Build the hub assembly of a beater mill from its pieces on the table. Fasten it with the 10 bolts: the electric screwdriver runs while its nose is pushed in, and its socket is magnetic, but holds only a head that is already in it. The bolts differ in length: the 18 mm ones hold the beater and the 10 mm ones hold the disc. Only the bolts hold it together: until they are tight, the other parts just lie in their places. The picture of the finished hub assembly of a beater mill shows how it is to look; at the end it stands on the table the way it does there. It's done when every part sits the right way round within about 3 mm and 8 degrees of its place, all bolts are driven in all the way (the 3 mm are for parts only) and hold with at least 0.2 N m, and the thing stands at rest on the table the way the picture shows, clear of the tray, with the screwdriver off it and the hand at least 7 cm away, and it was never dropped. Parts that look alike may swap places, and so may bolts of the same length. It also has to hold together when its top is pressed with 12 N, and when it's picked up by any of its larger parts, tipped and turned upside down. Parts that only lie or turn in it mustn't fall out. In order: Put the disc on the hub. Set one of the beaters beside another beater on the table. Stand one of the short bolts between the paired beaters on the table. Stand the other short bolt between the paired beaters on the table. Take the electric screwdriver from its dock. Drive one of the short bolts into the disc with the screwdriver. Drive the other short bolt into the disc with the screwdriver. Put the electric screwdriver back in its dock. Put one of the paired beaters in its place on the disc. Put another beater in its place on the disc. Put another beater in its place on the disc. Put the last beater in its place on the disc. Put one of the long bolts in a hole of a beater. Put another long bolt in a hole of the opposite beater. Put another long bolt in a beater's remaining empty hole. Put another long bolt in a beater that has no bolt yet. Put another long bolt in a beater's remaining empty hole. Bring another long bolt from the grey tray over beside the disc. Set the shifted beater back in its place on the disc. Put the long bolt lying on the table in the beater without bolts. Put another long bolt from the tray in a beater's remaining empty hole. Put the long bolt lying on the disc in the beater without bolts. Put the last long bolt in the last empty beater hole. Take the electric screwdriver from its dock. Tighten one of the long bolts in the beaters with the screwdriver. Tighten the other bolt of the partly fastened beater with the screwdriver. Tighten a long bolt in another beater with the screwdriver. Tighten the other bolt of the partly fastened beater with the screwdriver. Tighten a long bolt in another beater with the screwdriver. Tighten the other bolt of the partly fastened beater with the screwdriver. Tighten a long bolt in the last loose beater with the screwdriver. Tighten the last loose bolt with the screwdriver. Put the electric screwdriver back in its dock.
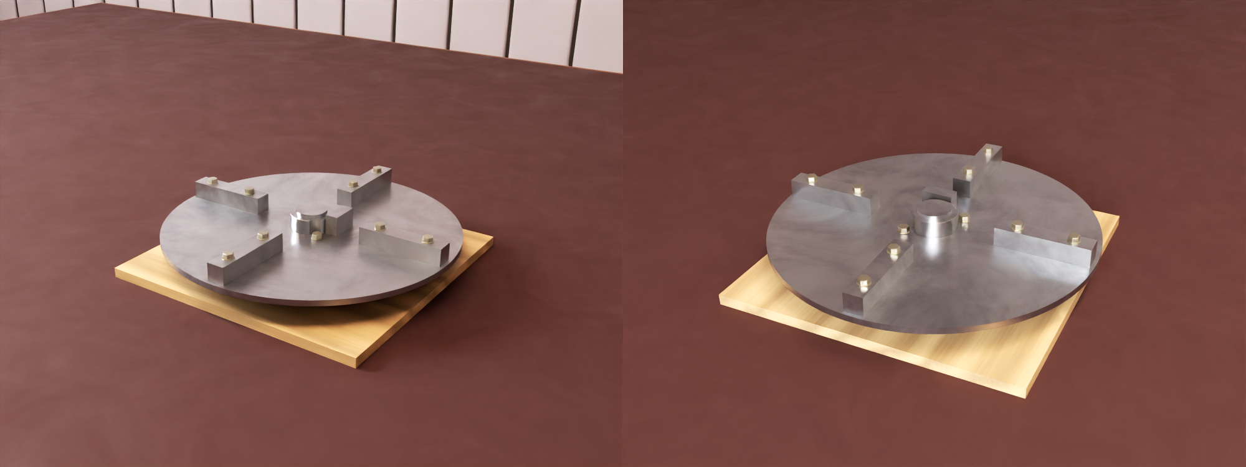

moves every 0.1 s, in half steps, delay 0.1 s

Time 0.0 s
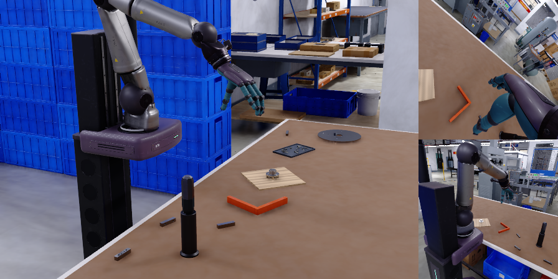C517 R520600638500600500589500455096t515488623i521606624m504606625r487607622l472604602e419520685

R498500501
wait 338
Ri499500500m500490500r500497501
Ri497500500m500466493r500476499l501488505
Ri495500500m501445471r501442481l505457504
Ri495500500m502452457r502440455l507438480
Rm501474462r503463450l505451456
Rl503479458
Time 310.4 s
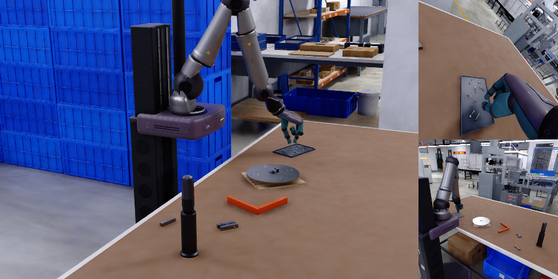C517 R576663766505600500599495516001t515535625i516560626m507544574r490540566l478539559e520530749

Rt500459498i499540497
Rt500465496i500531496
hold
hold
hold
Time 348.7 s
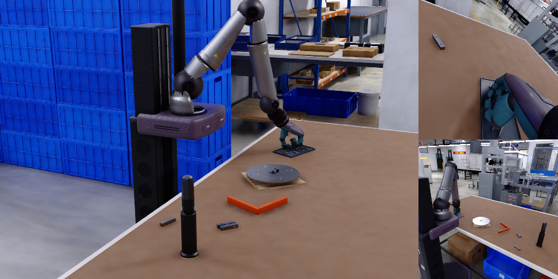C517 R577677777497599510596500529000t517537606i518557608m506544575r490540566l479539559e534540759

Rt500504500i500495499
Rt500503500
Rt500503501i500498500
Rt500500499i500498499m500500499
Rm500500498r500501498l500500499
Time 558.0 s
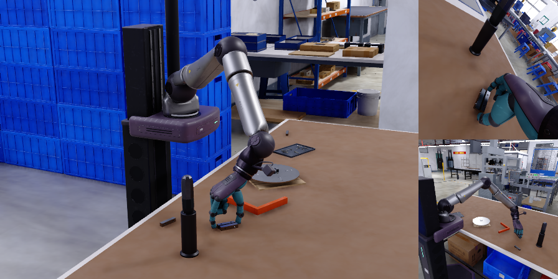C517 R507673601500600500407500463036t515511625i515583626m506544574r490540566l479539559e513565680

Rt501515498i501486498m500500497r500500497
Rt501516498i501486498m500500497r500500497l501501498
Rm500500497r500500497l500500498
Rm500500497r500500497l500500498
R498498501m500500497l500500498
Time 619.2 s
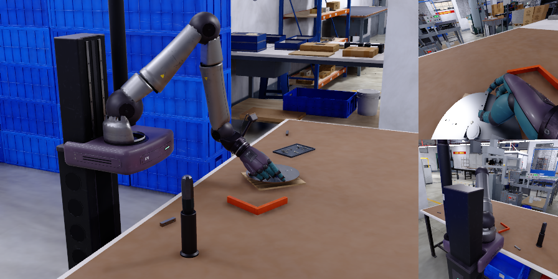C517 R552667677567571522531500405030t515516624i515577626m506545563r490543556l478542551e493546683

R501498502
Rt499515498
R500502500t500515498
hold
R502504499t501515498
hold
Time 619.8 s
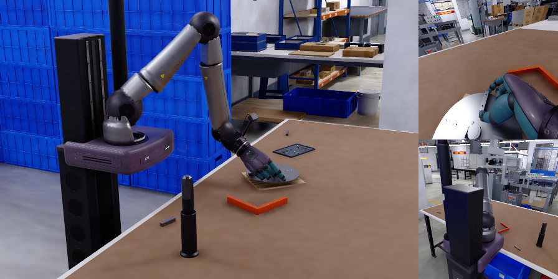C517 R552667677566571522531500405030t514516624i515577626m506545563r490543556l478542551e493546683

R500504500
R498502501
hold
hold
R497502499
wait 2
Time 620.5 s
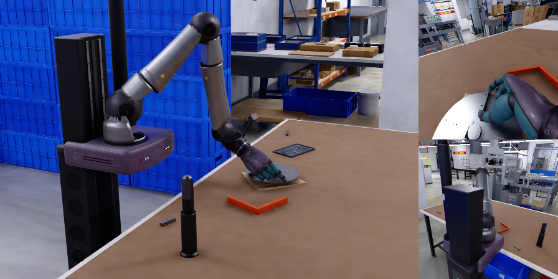C517 R553667677567571522531500405030t515516624i515578626m506545563r490543556l478542551e493547683

R499502498
hold
R501502497
R502502499
hold
R500504500
R498504501
hold
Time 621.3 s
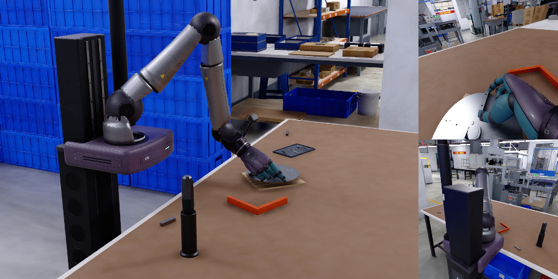C517 R553667677567571522531500405030t516516625i515577626m506545563r490543556l478542551e493547683

hold
Rt497515497
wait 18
Rt496514498
hold
hold
hold
hold
hold
hold
hold
hold
hold
hold
hold
hold
R497500499
R497498499
hold
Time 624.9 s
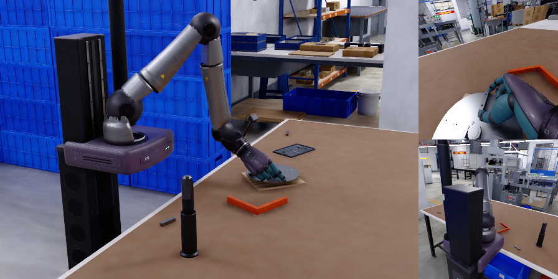C517 R553667677567571522531500405030t516516624i515577626m506545563r490543556l478542551e493547683

R494498499
R494500499
R496502501
R497504499
hold
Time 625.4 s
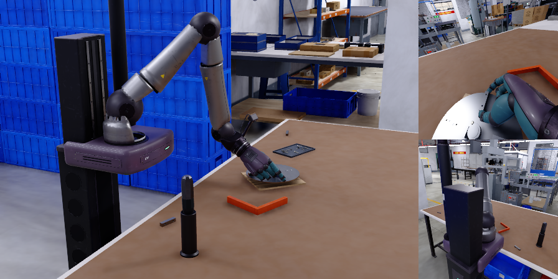C517 R552667677567571522531500405030t515516624i515577626m506545563r490543556l478542551e493546683

R498504501
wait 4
R496502501
R497502499
hold
R499502498
hold
hold
R500502500
R500504500
R498504501
Rt498515498
hold
hold
R498504501t497514498
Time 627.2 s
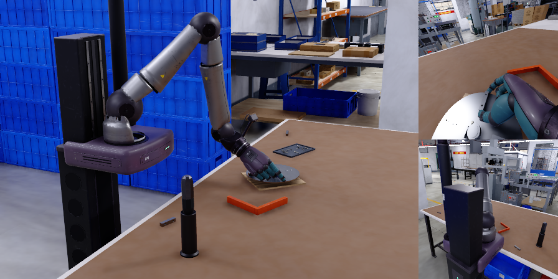C517 R552667677567571522531500405030t516516624i515578626m506545563r490543556l478542551e493547683

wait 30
Rt498507499i501492499
Rt499500500i500499500
Rt500498500i500502500
hold
Rt499497500i500501500
Rt498496500i500502500
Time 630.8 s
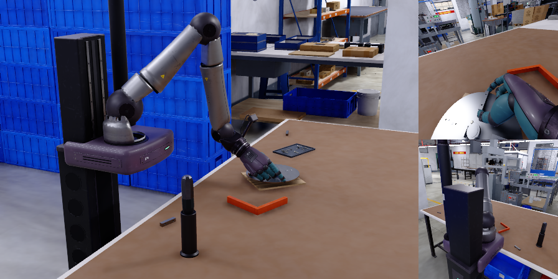C517 R552667677567571522531500405032t518515624i515580626m506545563r490543556l478542551e493547683

Rt497495500i500503500
Rt497495500i500502500
Rt496495500
hold
Rt496493500i500502500m500499505r500499502l500499501
Rt495493500m500500506r500498506l500498505
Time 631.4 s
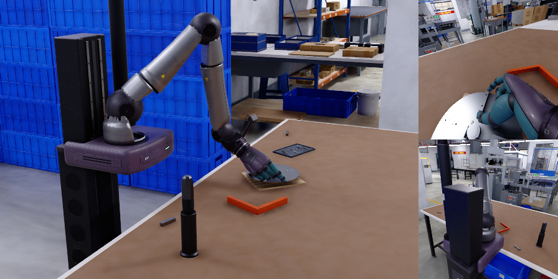C517 R552667677567571522531500405036t518512624i515583626m506545563r490543555l478542551e493547683

Rt494493500i500501500m500500506
Rm500500506r500499506l500499505
R498498501t494496500m500499505r500499505l500499504
R497490502t494496500l500500504
R492476503t494497500m500500502r500500502
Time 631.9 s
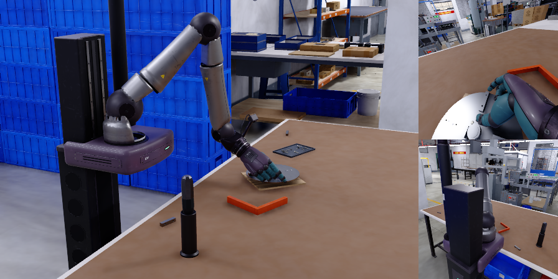C517 R552667677567571522531500405041t516507625i515584626m506543573r490540564l478539558e493547683

R489458505t495499499r500500501
R486448507t501502500
R483446511t504504500
R485454513
R487466509
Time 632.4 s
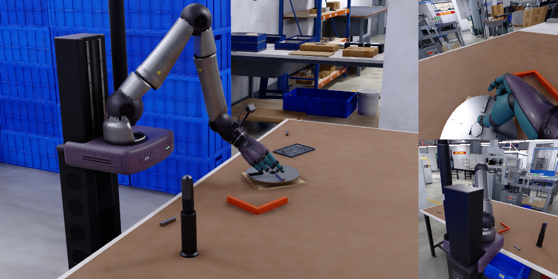C517 R550658679567571521531500405041t513507624i515584626m506544574r490540566l478540560e486540682

R489478505
hold
hold
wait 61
R496496498
R492490491503498501500
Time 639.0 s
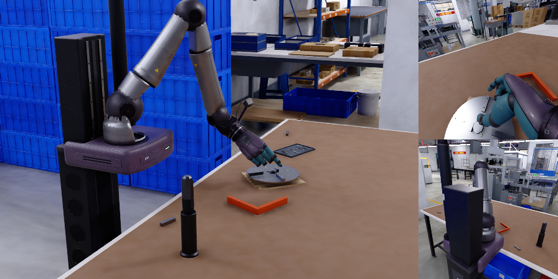C517 R549655680567571521531500405040t515509624i515584626m506544574r490540566l478540560e482536682

R483482482508498504500
R472478468516496509500
R462478458524492515500t501503500i500497500
R454482446531492518500t501507500i500493500m500500498r500501498l501500498
R448486441533492521500t501500500i500501500m500500501r500500501l501500500
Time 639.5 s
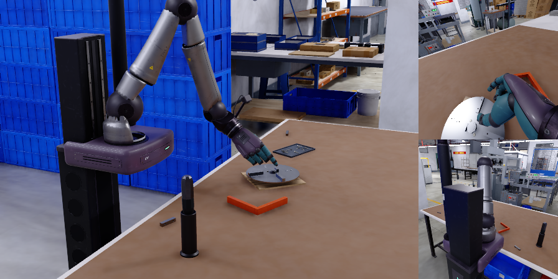C517 R544651675561573531534512407038t515510624i515583626m506544574r490540566l478540560e475531676

R447492439534492525500t500498500m500500501r500500501
R446496438532492529500m500500501
R446498438528494532500
R443500437527496533500t500499500
R443502437523496535500
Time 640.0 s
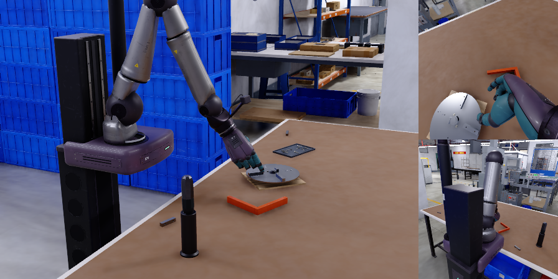C517 R532650662544573552533541415039t515509624i515585626m506544574r490540566l479540560e461523659

R445502436523498538500
R447502439518498538500
R448504441517500539500
R448506441513502542500
R451508441512504543500
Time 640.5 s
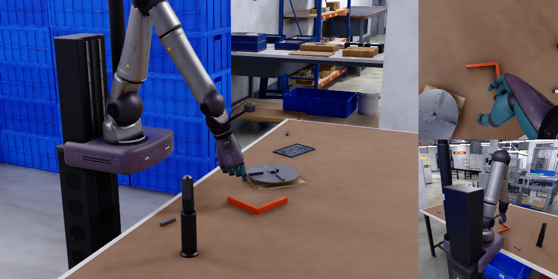C517 R519651649523574564518561423040t515509624i515585626m506544574r490540566l479540560e454522651

R452508446507504543500
R453510447505504543500
R453510447503506544500
R454508449500508543500e535518484
R454506449497508543500
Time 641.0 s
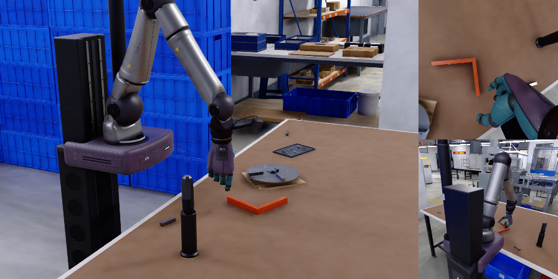C517 R508653637501574568493567426040t515509624i515585626m506544574r490540566l479540560e460524649

R455506451495508542500
R456508452493508541500
R457512457492508542500
R457512457490510543500
R459510457489510541500
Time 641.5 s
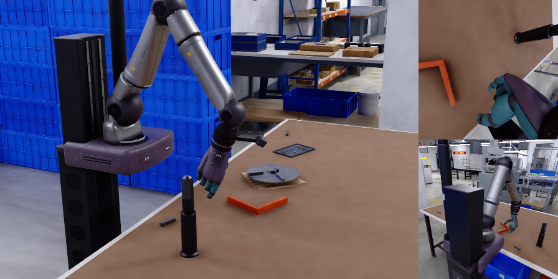C517 R497655627481574565468558425040t515509624i515585626m506544574r490540566l479540560e468529646

R459510457488510539500
R459512457486510541500
R460514459485510539500
R462516461484510540500
R462518461482510538500
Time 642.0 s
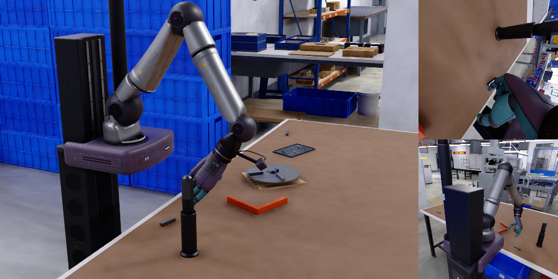C517 R488658617464571560446537424040t515509624i515585626m506544574r490540566l479540560e480537644

R463520460481510539500
R464520461481510537500
R469520468482508534500
R472520473486506529500
R478520478488506522500
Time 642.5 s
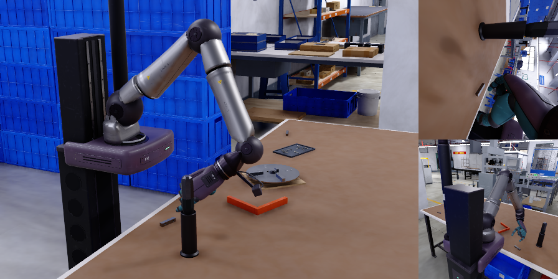C517 R480662608449567554434509426040t515509624i515585626m506544574r490540566l479540560e493548643

R482520483493504514500
R485518488496502508500
R490514492
R494508494
hold
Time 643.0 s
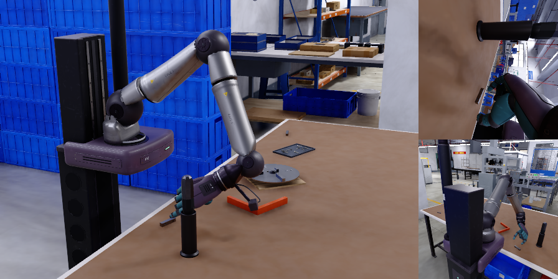C517 R477666605444564552432500427040t515509624i515585626m506544574r490540566l479540560e498556641

hold
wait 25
R496500501
R488502501
R479506502
R463512503500502500500
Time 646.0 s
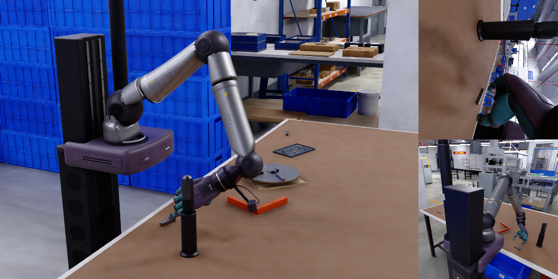C517 R476667605444564552432500427040t515509624i515585626m506544574r490540566l479540560e498556641

R455518504
R456522503500502500500
R466522503
R479520502
R488518501
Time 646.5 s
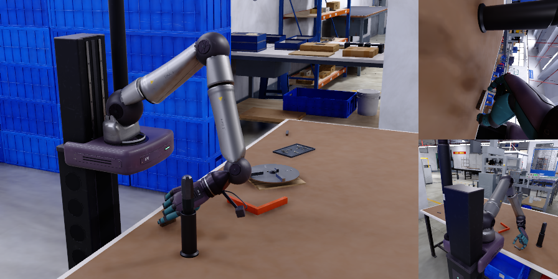C517 R468671606444564553431500428040t515509624i515585626m506544574r490540566l479540560e498558639

R496512501e502508489
R500508500
hold
hold
hold
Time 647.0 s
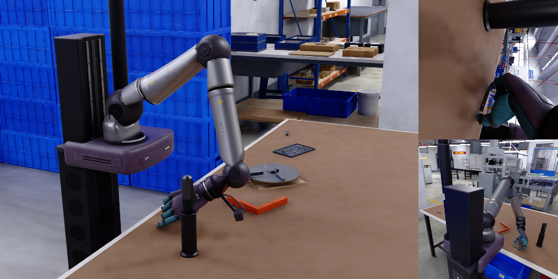C517 R467673606444564553431500428040t515509624i515585626m506544574r490540566l479540560e499559638

Rt500501500i500499500
Rt500506500i500495500m500500499r500500499l500500499
Rt501511499i501489499m500500497r500500497l500500497
Rt501515499i501485499
Rt501509499i500492499m500500497r500500497l500500497
Rt501512499i501489499m500500497r500500497l500500498
Rm500500497r500500497l500500498
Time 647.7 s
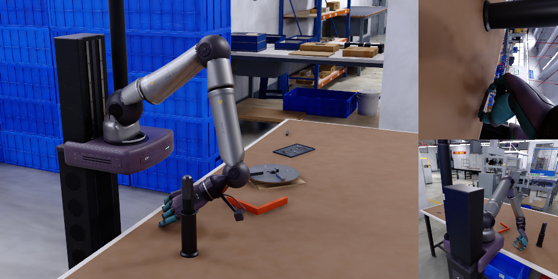C517 R467673606444564553431500428030t515515624i515578625m506544571r490540563l479540556e499559638

Rt501516498i501485498m500500497r500500497l500501498
R497498499m500500497r500500497l500501498
R497496499m500500497l500501498
R497492499m500500497r500501498l500501498
R497486499m500500497l500501498
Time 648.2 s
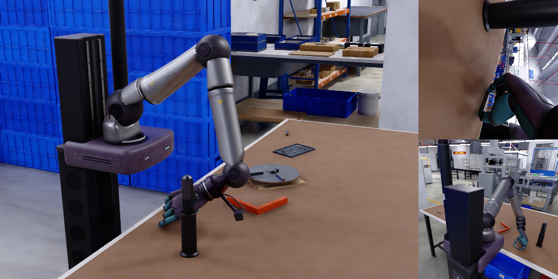C517 R467673606444564553431500428029t515516624i515578625m506544566r490540558l479541553e499559638

R497480499m500501498r500501498
R497474499m500501498r499501499
R497472499r499501499
R498474501r499501499
R498482501r500502499
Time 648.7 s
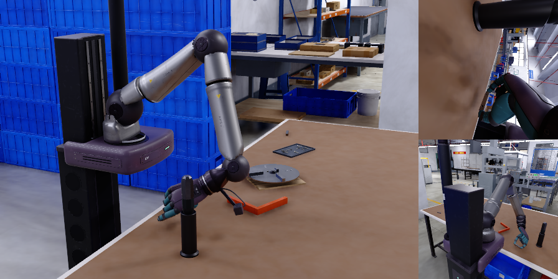C517 R467668606444564553431500428030t515516624i515578625m506545563r490542556l478542551e497556639

R500490500
hold
hold
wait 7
Rt500516498
hold
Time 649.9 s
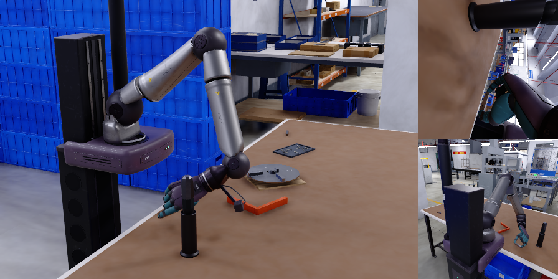C517 R467666606444564553431500428030t515516624i515578625m506545563r490543556l478542551e496554640

hold
Rt501515497
hold
hold
hold
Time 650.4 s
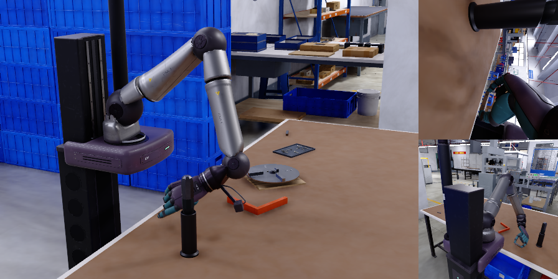C517 R467666606444564553431500428030t514516624i515578626m506545563r490543556l478542551e496554640

Rt501515498
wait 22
R498498501
R501490504
R504478509501500497500
R515464519505496489500
R527456530509492482500
R537456538514488474500
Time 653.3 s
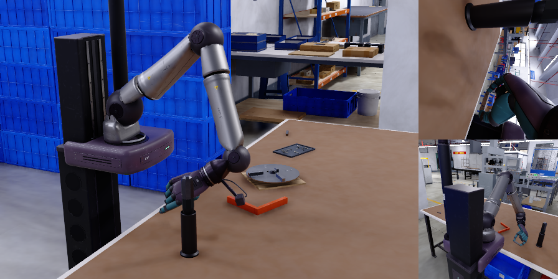C517 R469662608446565553432503427030t514516624i515578626m506545563r490543556l478542551e494551641

R543462543517488467500
R548468547519486463500
R550474549519484461500
R550478553518484462500
R551482555518486462500
